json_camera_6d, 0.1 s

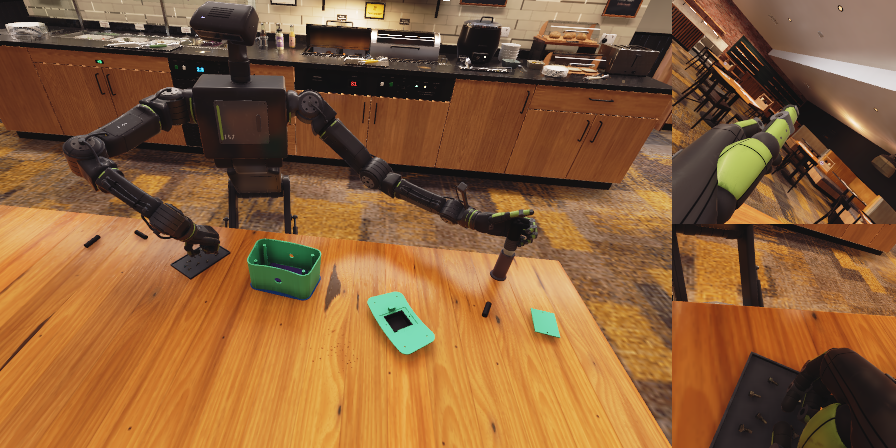R -408 89 1067, -25 74 62, 66 -34 67, 2, tips 18 34 106, 18 60 108, 6 43 74, -10 40 66, -22 39 59. L 486 41 936, 10 57 -81, -98 21 2, 0, tips 65 -96 80, 23 -81 105, 5 -84 111, -13 -78 106, -32 -69 91. Base. Camera 748, 5 -80 -59
{"right": {"position": [-0.408, 0.089, 1.067], "rotation": [-0.705, -0.579, 0.410, 0.664, -0.336, 0.668], "gripper": 0.002, "thumb": [0.018, 0.034, 0.106], "index": [0.018, 0.060, 0.108], "middle": [0.006, 0.043, 0.074], "ring": [-0.010, 0.040, 0.066], "little": [-0.022, 0.039, 0.059]}, "left": {"position": [0.486, 0.041, 0.936], "rotation": [-0.181, -0.793, -0.582, -0.978, 0.206, 0.023], "gripper": 0.000, "thumb": [0.065, -0.096, 0.080], "index": [0.023, -0.081, 0.105], "middle": [0.005, -0.084, 0.111], "ring": [-0.013, -0.078, 0.106], "little": [-0.032, -0.069, 0.091]}, "base": [0.000, 0.000, 0.000]}

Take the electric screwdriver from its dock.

{"right": {"position": [-0.408, 0.089, 1.067], "rotation": [-0.705, -0.579, 0.409, 0.664, -0.336, 0.668], "gripper": 0.003, "thumb": [0.017, 0.034, 0.106], "index": [0.018, 0.060, 0.107], "middle": [0.006, 0.043, 0.074], "ring": [-0.010, 0.040, 0.066], "little": [-0.021, 0.039, 0.059]}, "left": {"position": [0.487, 0.041, 0.935], "rotation": [-0.179, -0.793, -0.583, -0.978, 0.206, 0.021], "gripper": 0.000, "thumb": [0.064, -0.095, 0.081], "index": [0.023, -0.068, 0.098], "middle": [0.005, -0.070, 0.103], "ring": [-0.012, -0.065, 0.098], "little": [-0.032, -0.068, 0.091]}, "base": [0.000, 0.000, 0.000]}
